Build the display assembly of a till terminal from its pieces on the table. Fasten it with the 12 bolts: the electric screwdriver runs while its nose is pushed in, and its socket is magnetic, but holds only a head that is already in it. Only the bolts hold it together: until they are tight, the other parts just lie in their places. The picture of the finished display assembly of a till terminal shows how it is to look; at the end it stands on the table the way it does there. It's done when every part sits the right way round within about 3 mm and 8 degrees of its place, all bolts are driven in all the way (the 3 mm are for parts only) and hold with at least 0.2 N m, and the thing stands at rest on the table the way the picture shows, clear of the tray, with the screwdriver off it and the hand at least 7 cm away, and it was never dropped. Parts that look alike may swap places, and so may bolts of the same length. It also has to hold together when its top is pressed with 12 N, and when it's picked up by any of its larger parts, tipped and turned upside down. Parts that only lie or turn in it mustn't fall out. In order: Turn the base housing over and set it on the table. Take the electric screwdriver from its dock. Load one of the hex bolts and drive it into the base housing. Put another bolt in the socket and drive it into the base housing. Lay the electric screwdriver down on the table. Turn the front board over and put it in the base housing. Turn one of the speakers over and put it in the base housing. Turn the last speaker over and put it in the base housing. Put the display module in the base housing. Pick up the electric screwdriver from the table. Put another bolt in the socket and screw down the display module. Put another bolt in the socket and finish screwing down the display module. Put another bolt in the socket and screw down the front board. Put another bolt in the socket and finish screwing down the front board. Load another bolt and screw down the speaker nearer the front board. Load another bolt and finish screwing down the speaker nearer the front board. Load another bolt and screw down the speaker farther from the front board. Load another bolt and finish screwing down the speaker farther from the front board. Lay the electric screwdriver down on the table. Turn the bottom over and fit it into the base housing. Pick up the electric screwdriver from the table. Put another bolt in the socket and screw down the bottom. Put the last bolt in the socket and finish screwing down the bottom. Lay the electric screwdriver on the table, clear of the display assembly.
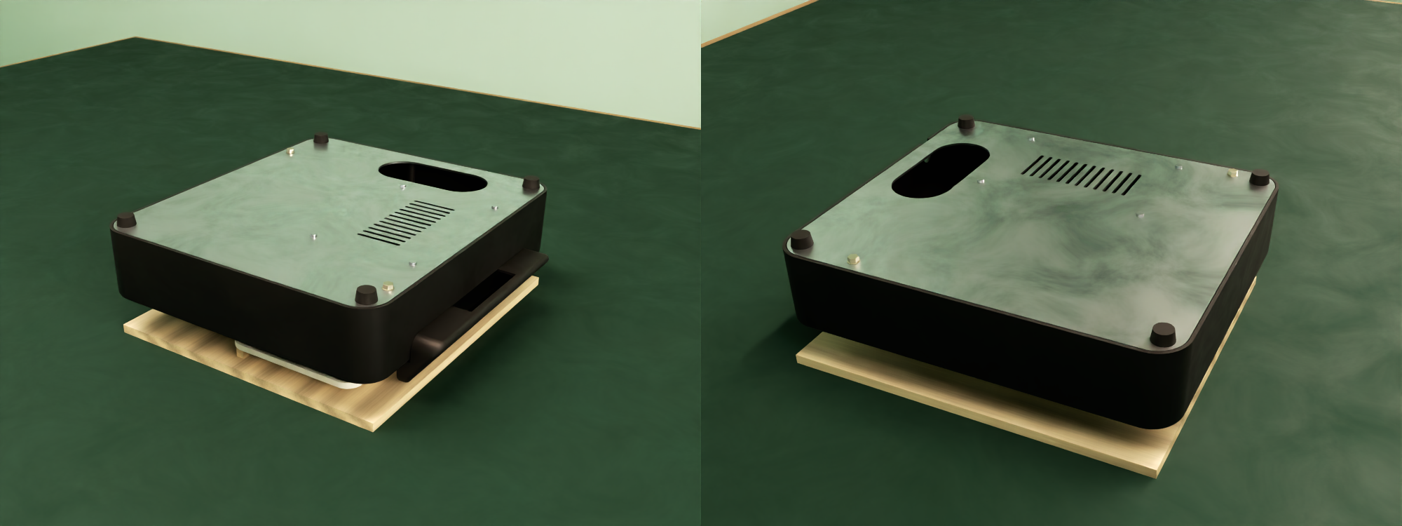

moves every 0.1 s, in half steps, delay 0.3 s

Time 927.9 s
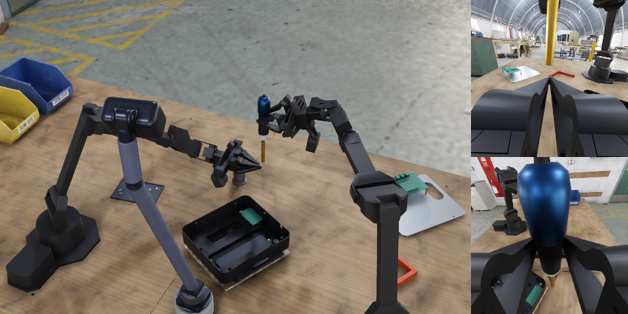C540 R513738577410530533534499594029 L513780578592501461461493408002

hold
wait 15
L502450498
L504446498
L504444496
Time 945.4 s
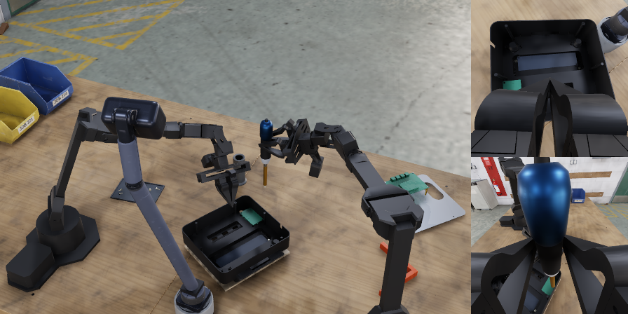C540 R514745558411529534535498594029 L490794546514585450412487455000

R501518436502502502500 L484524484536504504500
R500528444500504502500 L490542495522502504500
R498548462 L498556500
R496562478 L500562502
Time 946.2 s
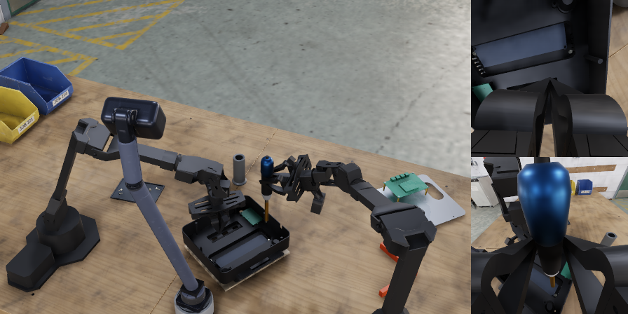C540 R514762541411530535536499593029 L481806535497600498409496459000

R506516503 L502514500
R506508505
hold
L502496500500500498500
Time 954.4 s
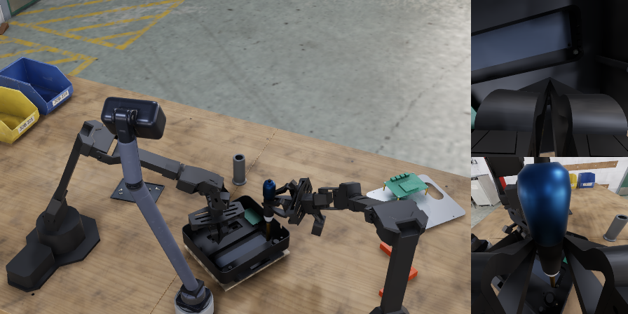C540 R515780541411530535537500593029 L480815535496600498409495459000

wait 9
R497480510
hold
R495480510
R495478508
hold
R493476505
R495478508
R499482510
R503484512
hold
R501478510
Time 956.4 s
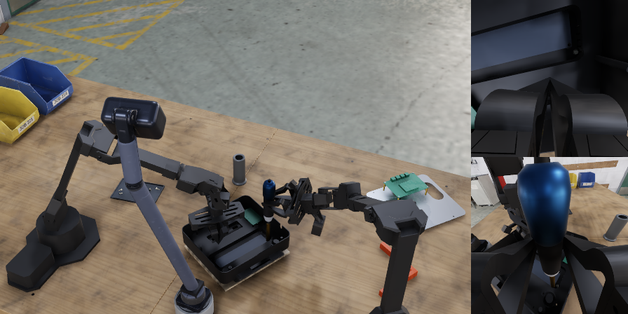C540 R515780541411530535537500593029 L480815535496600498409495459000

R498472504
R494468499
hold
R498470502
R503476506
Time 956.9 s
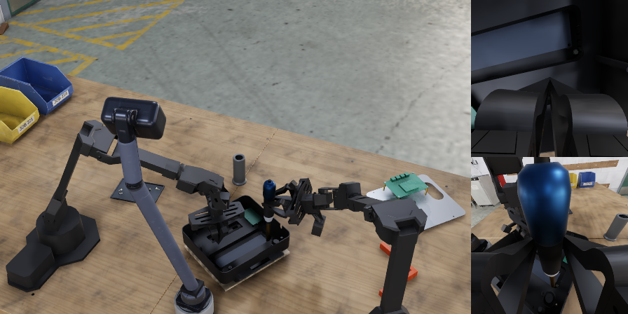C540 R515781541411530535537501593029 L480815535496600498409495459000

R505478511
R505480513
R503480510
R501478508
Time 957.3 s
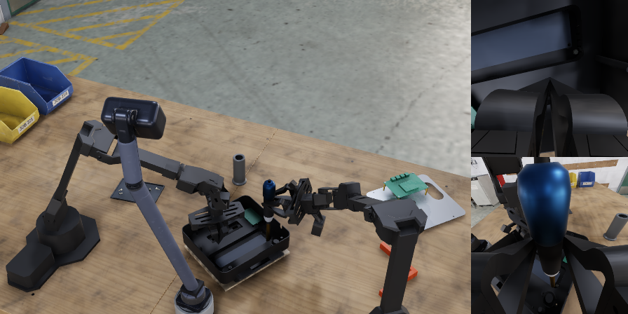C540 R515781541411530535537501593029 L480815535496600498409495459000

R501476508
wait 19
R502478502
R502480498
R502484496
R504486496
R504490496
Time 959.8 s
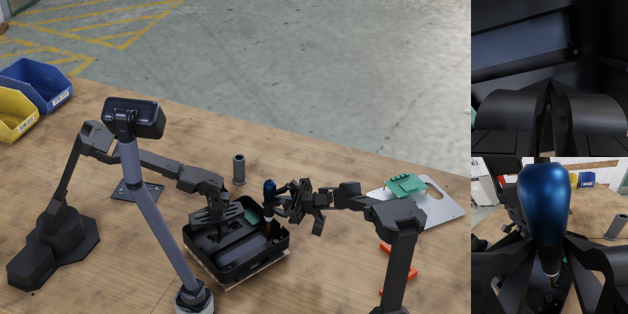C540 R516781542411530534536501593029 L480815535496600498409495459000

R504492496
R504494496
R504496496
R502498496
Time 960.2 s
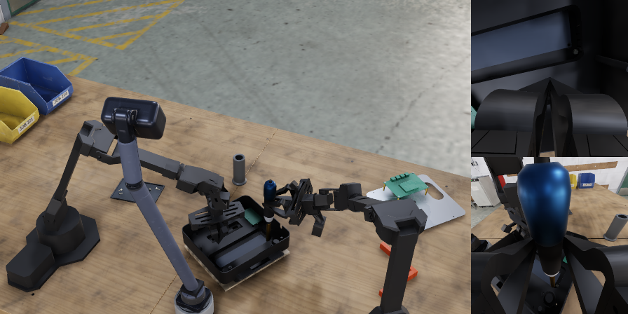C540 R516781541411529535537501593029 L480815535496600498409495459000

hold
hold
R500498496
R500500496
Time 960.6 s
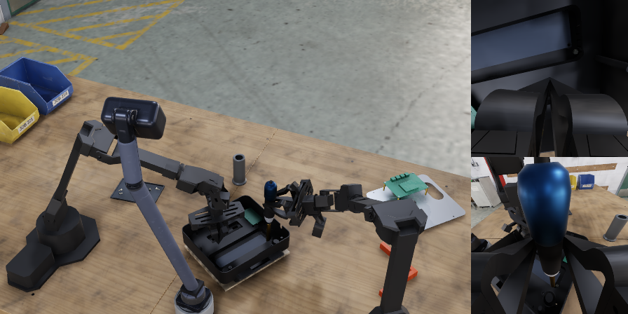C540 R516781541411528535537500593029 L480815535496600498409495459000

hold
R501500494
R501502494
R500502496
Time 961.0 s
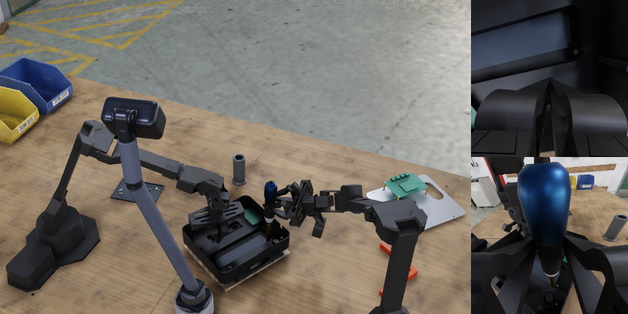C540 R516781541411528536537500593029 L480815535496600498409495459000

R502504500
hold
hold
R502506498
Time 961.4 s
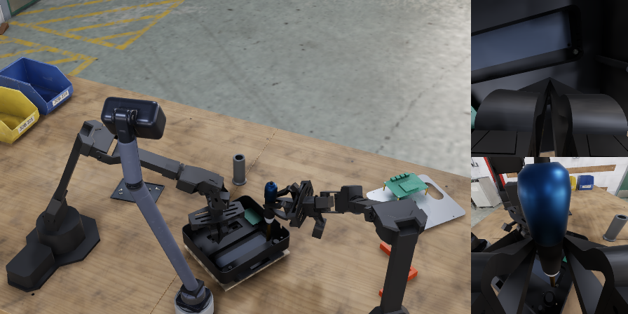C540 R516781541411528536537499593029 L480815535496600498409495459000

R502508496
R502510496
R500512498498500498500
R500512502
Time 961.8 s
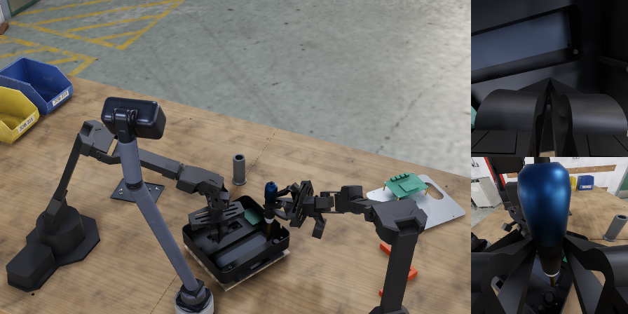C540 R516781541411528536537499593029 L480815535496600498409495459000

R500510504
R498510504496500496500
hold
hold
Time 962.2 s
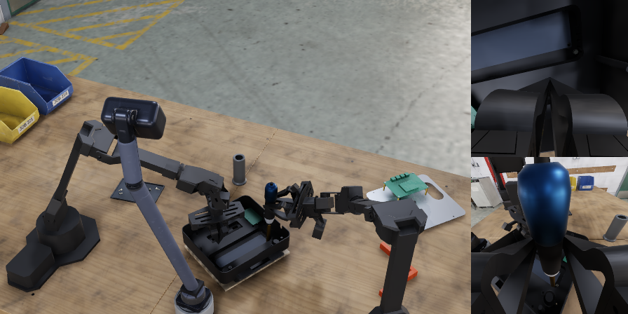C540 R516782541411527536537499593029 L480815535496600498409495459000

R498510502498498496500
R498510502496498496500
R498510502
R498510502497498494500
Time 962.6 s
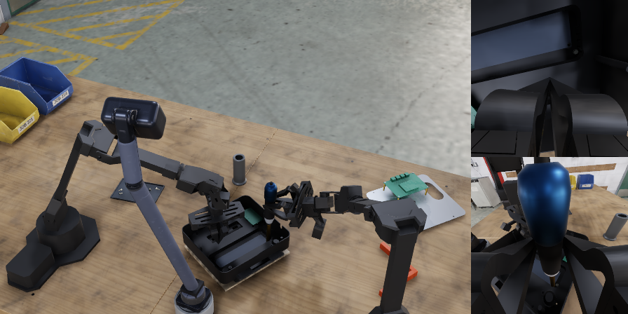C540 R516782541411528536537500593029 L480815535496600498409495459000

R496512502
hold
hold
hold
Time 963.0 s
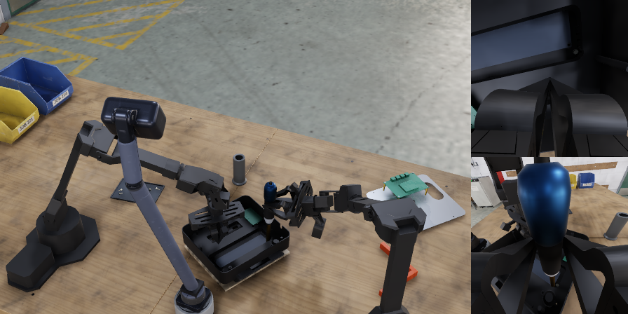C540 R516782541411529535537501593029 L480815535496600498409495459000

R500512500 L508482501
L508494501
L510506503499500494500
L510512503
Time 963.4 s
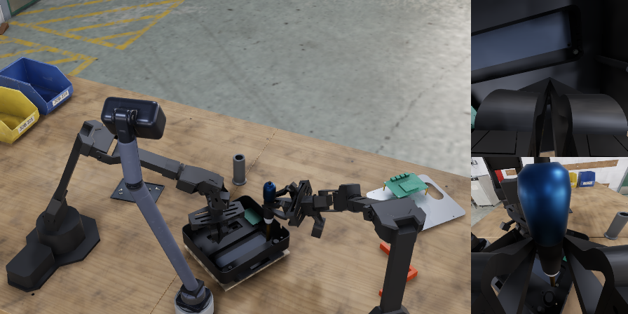C540 R516782542411530535537501593029 L480815535496600498409495459000

L506514503
L502512502
L498510502500500500500
hold
